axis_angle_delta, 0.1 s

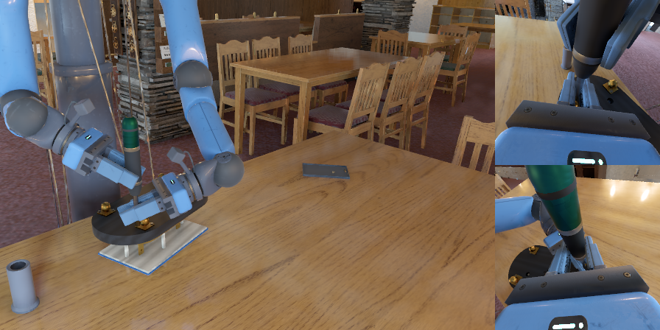R 526 -108 216, 59 66 -47, 74 -67 -2, 30. L 521 -126 134, -20 -93 -30, -98 20 1, 14. Base. Camera 1292 -403 573, -74 55 -38, 58 81 3

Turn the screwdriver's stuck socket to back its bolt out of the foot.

right position: -0.1 0.1 0.0; rotation: 0.23 0.60 0.77 0.1; gripper: 0.0
left position: 0.1 0.1 0.4; rotation: -0.07 -1.00 0.04 0.7; gripper: 0.0
base: 0.0 0.0 0.0
